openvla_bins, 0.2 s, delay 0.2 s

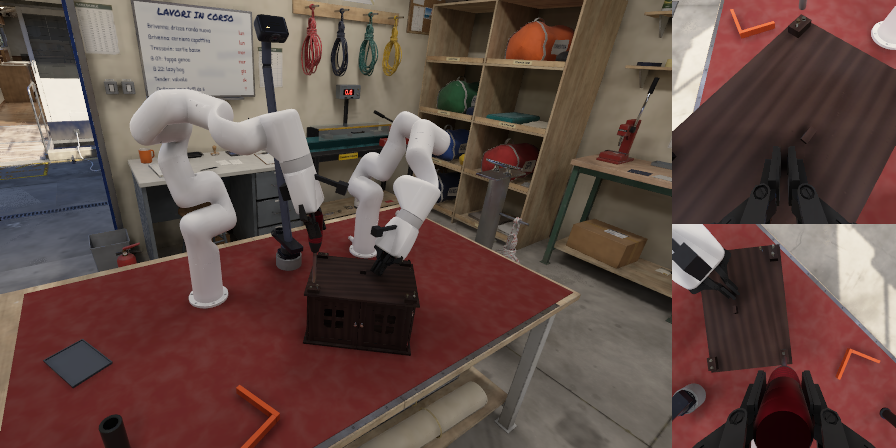R -51 3 904, 26 90 35, -21 41 -89, 36. L 129 125 1065, -53 85 3, -55 -37 75, 7. Camera 762, 5 -90 -42

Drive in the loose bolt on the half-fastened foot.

128 128 128 128 128 128 76 128 128 128 128 128 128 25
